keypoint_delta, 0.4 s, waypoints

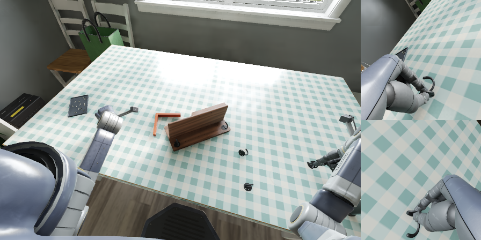R 556 589 218, -40 91 6, 90 41 -16, 0, tips 15 42 124, 17 52 125, 6 44 66, -10 41 59, -22 41 54. L -328 587 440, -16 96 21, 57 27 -78, 0, tips 15 -40 124, 18 -50 125, 7 -44 66, -10 -42 59, -21 -40 54. Base. Head 15 53. Camera 623, 0 80 60, 100 0 0

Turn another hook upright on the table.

R532518506458470485454478491t501505498i501496498m500500500r500500501l500500500 L545520490431476521419460511t502495498i501505498m500500500r500500500l501500500 B500500500
